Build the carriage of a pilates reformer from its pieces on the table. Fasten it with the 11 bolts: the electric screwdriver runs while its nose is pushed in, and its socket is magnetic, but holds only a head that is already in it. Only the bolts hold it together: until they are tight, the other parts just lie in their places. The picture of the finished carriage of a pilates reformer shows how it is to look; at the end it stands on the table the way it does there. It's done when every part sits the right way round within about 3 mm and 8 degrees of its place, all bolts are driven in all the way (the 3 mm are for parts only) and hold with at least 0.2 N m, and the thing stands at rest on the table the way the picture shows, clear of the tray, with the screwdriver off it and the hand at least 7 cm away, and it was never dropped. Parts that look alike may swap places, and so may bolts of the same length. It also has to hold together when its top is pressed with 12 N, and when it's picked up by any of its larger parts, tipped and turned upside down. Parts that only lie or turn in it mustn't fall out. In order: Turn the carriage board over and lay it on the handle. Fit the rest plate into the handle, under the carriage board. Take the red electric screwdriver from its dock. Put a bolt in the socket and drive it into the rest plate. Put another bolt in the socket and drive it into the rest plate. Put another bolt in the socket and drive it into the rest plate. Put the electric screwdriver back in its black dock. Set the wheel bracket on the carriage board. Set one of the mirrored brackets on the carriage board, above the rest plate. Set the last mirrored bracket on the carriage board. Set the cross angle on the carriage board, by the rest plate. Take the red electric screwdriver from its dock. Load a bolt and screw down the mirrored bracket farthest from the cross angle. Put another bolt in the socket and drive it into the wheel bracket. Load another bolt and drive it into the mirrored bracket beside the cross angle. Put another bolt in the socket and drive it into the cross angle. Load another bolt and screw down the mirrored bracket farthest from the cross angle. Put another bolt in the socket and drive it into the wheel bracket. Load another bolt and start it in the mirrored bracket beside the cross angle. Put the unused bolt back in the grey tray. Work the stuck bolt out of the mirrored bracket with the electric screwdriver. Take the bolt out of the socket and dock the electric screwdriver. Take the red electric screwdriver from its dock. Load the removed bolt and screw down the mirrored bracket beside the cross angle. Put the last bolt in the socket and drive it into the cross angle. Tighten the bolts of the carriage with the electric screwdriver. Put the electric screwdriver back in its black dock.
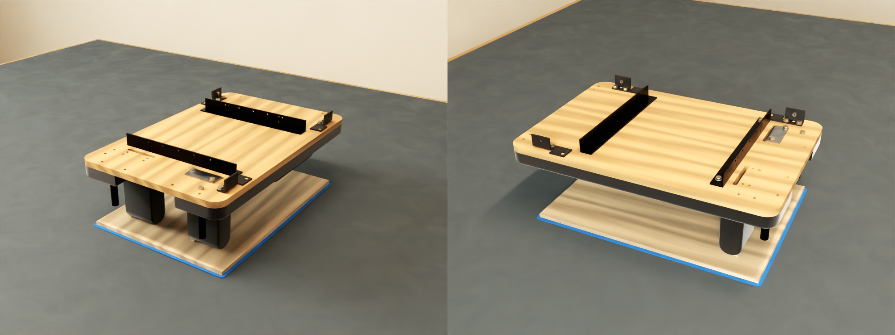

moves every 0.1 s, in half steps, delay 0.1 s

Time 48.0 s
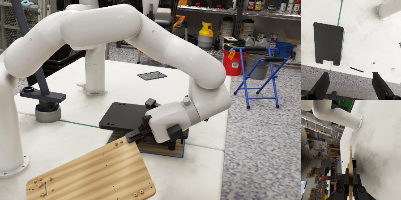C524 R493608433413543476532587539007e455541459 L502557544501600503487497599089e432512621

R501432498518500485500 L520470493505424499500
R501428498518502485500e466460492 L516468488505422499500
R500428500518500485500 L518468489504422500500
R498432499517500487500 L519470490504422500500
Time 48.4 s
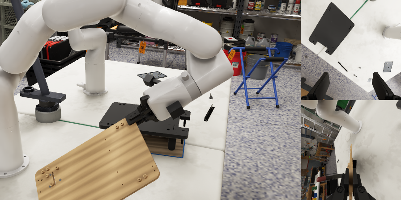C524 R493594433419556483542575551007e447532456 L506550542499600506436495576089e436511614

R499432502516500488500 L518472492506424501500
R499430506519500488500 L517468491505424503500
R502424517520500486500 L517468491505422503500
R502424529519502483500 L517470491504424505500
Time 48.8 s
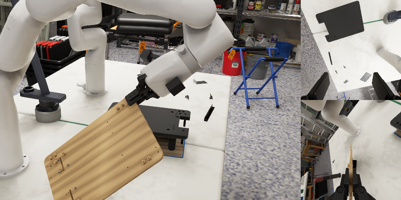C524 R493579434426567493550562561007e440526453 L510544541494599508405491529089e443512606

R504426546520500481500 L517470491504422505500
R503422555521502480500 L518472492504422505500
R504426566521502480500 L518474489502426508500
R504426569524502479500 L521480491504428514500
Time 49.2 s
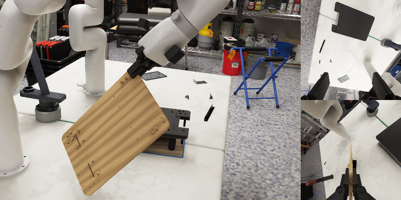C524 R493563445436577505558543569007e434522452 L513538539486599505404488474089e450513600

R504422574524502479500 L522488490505434524500
R503424571524504479500 L521498487504442530500
R505422576525504480500 L527510485501448539500
R505424576525502480500 L527512481495454545500
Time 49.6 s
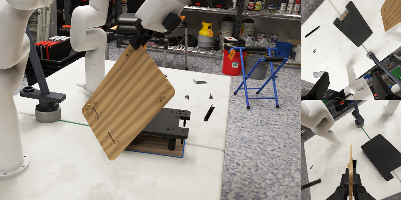C524 R494546461450584521565520574007e429519452 L518536536466594496429472435089e465519591

R504442578525502480500 L529518482490456550500
R504460583526504478500 L528516484486458549500
R507476594527504476500 L532516484481456549500
R508492599527504476500 L531516481478458547500
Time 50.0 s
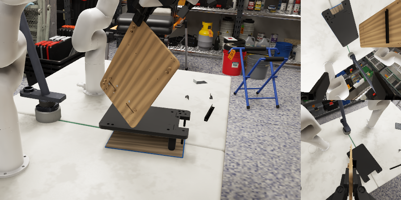C524 R494537479463585538567496574007e421516452 L524540532441577474466447422089e477525592

R509502606528504475500 L528516479475460543500
R508508603527506474500 L519518479477464536500
R507510594526506475500 L503516474481472526500
R507508585524504479500 L491520472486480517500
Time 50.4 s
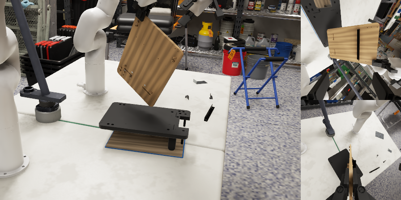C524 R495538502481580556566468568006e407512453 L528544527434553446503431428089e475523597

R507506561518504485500 L476522466491488508500
R503504543513504489500 L465524464
R503502520 L461526464497498501500
L461526464
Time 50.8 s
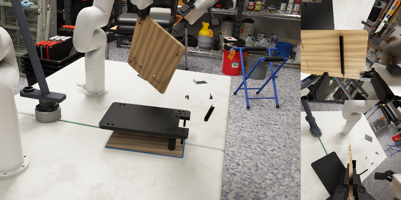C524 R496539510487577563565459564007e401511452 L522548520435549442508428431089e468519598

R503500499501500498500 L467522465
L468518468
L478516478
R500498500503500499500 L484512484
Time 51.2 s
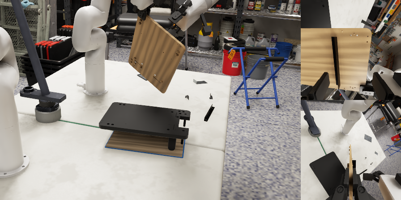C524 R496539510487577563564458564007e401511452 L516553513435549442508428431089e464517598

L490506490
hold
hold
hold
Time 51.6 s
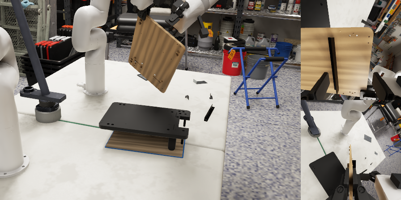C524 R496539510487576563564458564007e401511452 L515553513435549442508428431089e463517598

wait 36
L498502499
L491506495
L484508491497500501500
L482508487
L488506489499498502500
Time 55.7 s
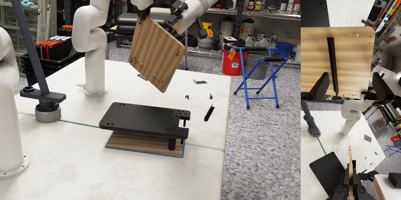C524 R496539510487576563564458564007e401511452 L513555511435548441508428432089e461516598

L489502487
L493502489
L492502491
L494504494
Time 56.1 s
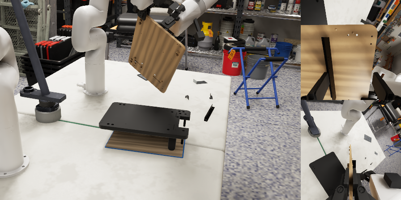C524 R496539510487576563564458564007e401511452 L511556509435547441509428432089e460516598

hold
hold
hold
L500500500500500500460
L500500500500500500460
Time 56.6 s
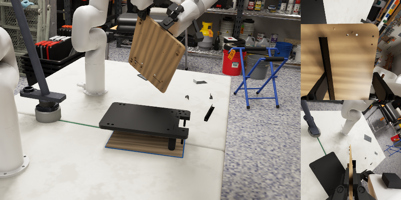C524 R496539510487576563564458564007e401511452 L510556508435547441509428432089e460516598

L500500500500500500460
L500498500500500500460
R500500500 L500498500500500500490
L500500500500500500490
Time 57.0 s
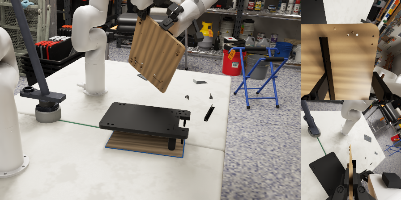C524 R496539510487576563564458564007e401511452 L510556508435548441509427432086e460516598

R500500500501500498500 L500500500500500500490
hold
hold
hold
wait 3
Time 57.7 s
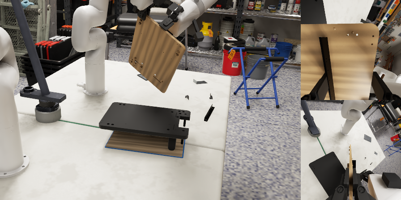C524 R496539510487576563564458564007e401511452 L510556508435548441509427432085e460516598

hold
hold
hold
R500500500500500500523
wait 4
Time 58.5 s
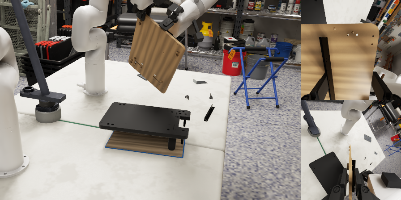C524 R496539510487576563564458564026e401511452 L510556508435547441509427432085e460516598

hold
R500498500
R502492492
R504482481
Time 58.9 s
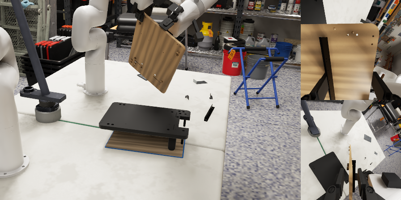C524 R496539510487576563564458564030e401511452 L510556508435547441509427432085e460516598

R506470469
R507460467
R508464470
R506476478
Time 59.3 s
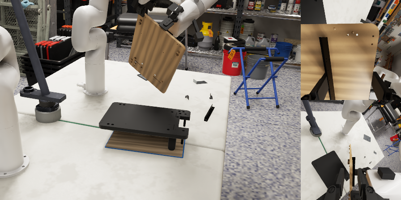C524 R497532504488576563564457564030e404512452 L510556508435547441509427432085e460516598

R500488491
hold
hold
hold
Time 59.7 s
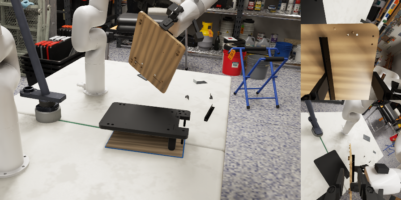C524 R498530502487576563564458564030e405512452 L510556508435547441509427432085e460516598

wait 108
R501502498500500500515 L499500502
R501512494499506502500 L496506507504506498500
R503526490495514504500 L492514514507514492500
R503542486493522505500 L486522520512522486500
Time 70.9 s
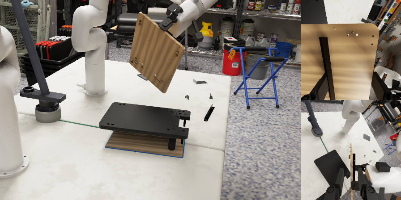C524 R498533501489577563568460561041e403512452 L509557510434550444504428430085e461516598

R504556481491530508500 L481528526515530481500
R506574473489540512500 L477532533517538478500
R507584472488544514500 L476538539518542473500
R507590472489546515500e459500491 L475542541517544470500
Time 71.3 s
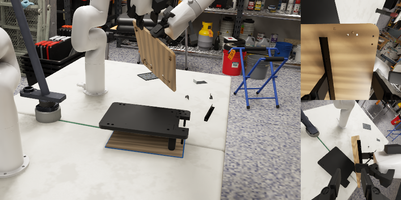C524 R499547496498581558585470544045e395511451 L505565516432566468474438426085e461517595

R505592471491548516500 L475542541516544468500
R505592471493548517500 L475542541513544466500
R507594472492548518500 L475540541508544466500
R510592471495548518500 L476538539506544465500
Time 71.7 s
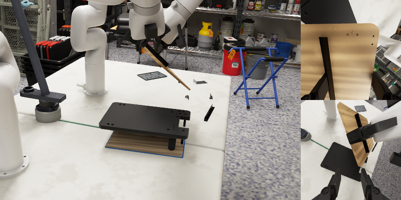C524 R501570489507586551599486509045e390511450 L498575526446584497434456439085e455515597

R510588474497548517500 L476542539505544464500
R510578471500544516500 L474540538502544464500
R506566478501534514500 L476538537499544465500
R504550481501528510500 L477538540496544463500
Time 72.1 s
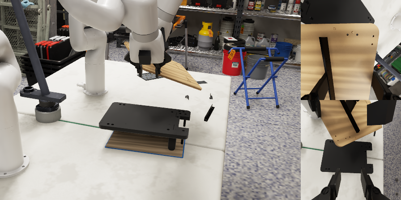C524 R502585483511587549598498481045e390511450 L493584533470595510410475465085e444512604

R502536488501520507500 L476540539491544463500
R501516494501510503500 L476540539488544465500e432504583
L475538536487542467500
L478532534485536471500
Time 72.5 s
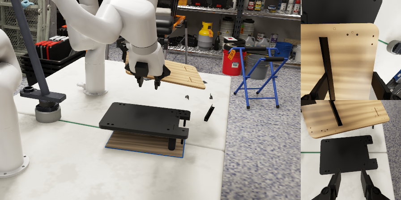C524 R503589482513587548597500474045e391511451 L488591540493599508400493494085e430512619

R500500500 L480528528485534473500
L485522522489526480500
L489516515492518486500
L493506508
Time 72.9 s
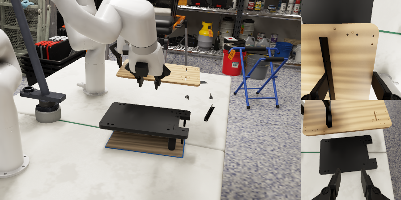C524 R503589482513587548597500474045e391511451 L485597545508600499401508515085e421516632

L496502502498502496500
L500498500
hold
hold
hold
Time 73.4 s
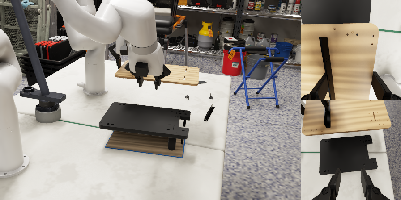C524 R503589482513587548597500474045e391511451 L485597545508600499401508515085e420517633

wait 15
L500500496
L496506486
L491514472
L486524455
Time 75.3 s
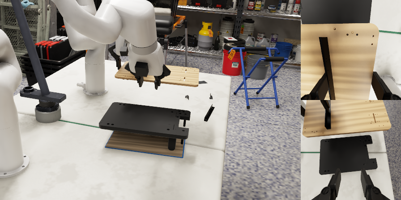C524 R503589482513587548597500474045e391511451 L484599542508600499401508515085e422516631

L484530443
L480536434
L478538425
L477540423
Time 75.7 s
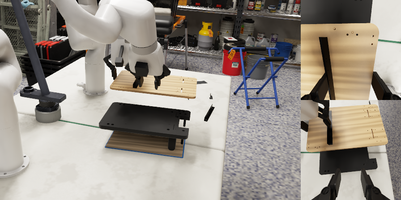C524 R503589482513587548597500474045e391511451 L480606529508600500401508514085e429512619

L478542421
L480544426
L482542435
L486540448
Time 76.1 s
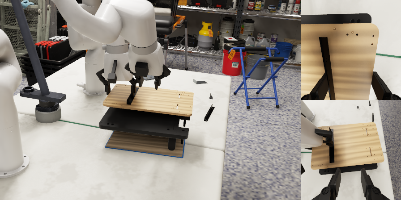C524 R503589482513587548597500474045e391511451 L476616513508600500401508515085e438512604

L490538465
L495534481
L498524492
L501516498
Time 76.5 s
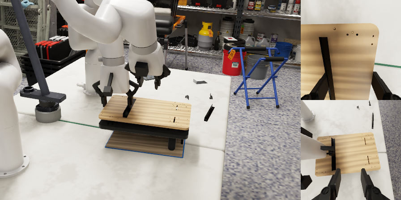C524 R503589482513587548597500474045e391511451 L475623508508600499401508515085e442513598

L500510500
L502504501
hold
hold
hold
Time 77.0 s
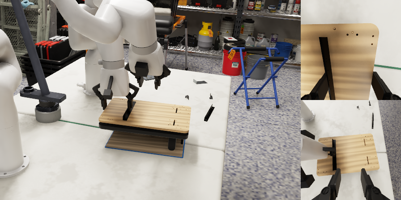C524 R503589482513587548597500474045e391511451 L475625508508600499401508515085e443513597

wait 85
L500500500
L500504500
L499506502
L501506503
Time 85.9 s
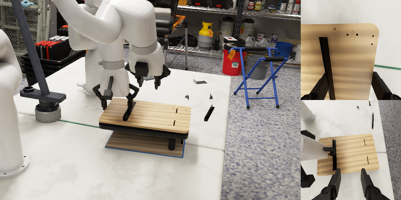C524 R503589482513587548597500474045e391511451 L475626508508600499401508515085e443513596

L502504501
L502504501
L500502500
L500502500
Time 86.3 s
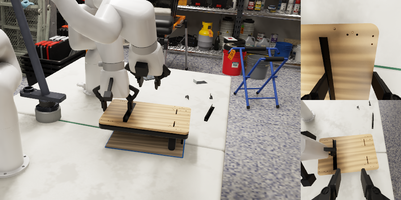C524 R503589482513587548597500474045e391511451 L475626508509600499401509515085e444513596

L498502499
L498502499498500499500
hold
hold
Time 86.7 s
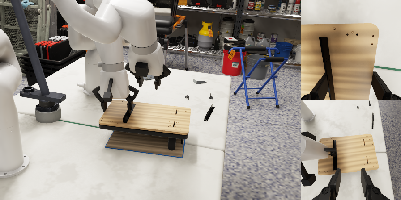C524 R503589482513587548597500474045e391511451 L475627508509600499401509515085e444513596

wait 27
L500500500
L500502500
hold
hold
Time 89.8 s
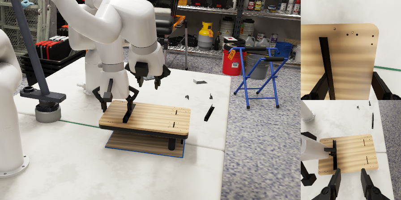C524 R503589482513587548597500474045e391511451 L475628508509600499401509515085e444513596

L500500500
L500500500500500500514
hold
hold
hold
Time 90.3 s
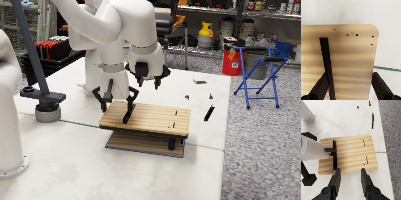C524 R503589482513587548597500474045e391511451 L475627508509600498401509515089e444513596

hold
L499498502
L499494502
L502486501
L504474500
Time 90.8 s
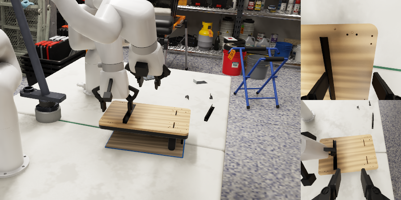C524 R503589482513587548597500474045e391511451 L475626508509600499401509515089e443513596

L506468497
L505472499
L504482500
hold
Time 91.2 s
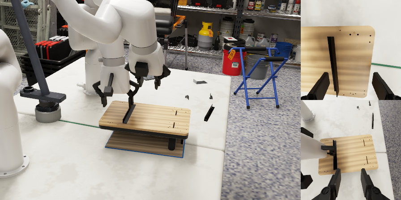C524 R503589482513587548597500474045e391511451 L476621508509600498402509515089e442512599

hold
hold
hold
hold
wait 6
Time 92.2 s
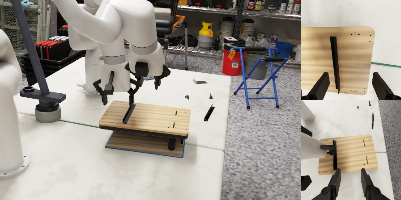C524 R503589482513587548597500474045e391511451 L476620508509600498401509515089e442512599

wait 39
L500494500
L500486500
L503474502
L506468510500498500500
L517466523500494500500
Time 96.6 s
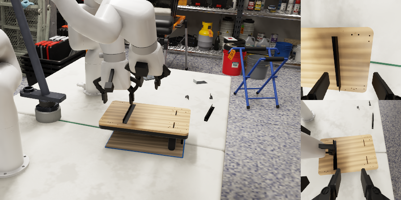C524 R503589482513587548597500474045e391511451 L476616509509600498401509514089e440512602

L526474543500488500500
L542486563502482501500
L552498578501480503500
L560510589501476503500
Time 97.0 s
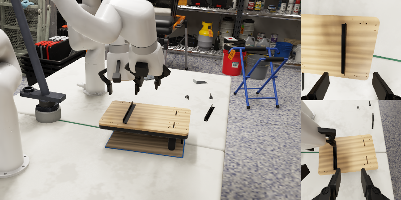C524 R503589482513587548597500474045e391511451 L482612519509600499401509505089e435511610

L559514591499474502500
L556516587502476501500
L560514589502476501500
L557514590501476503500
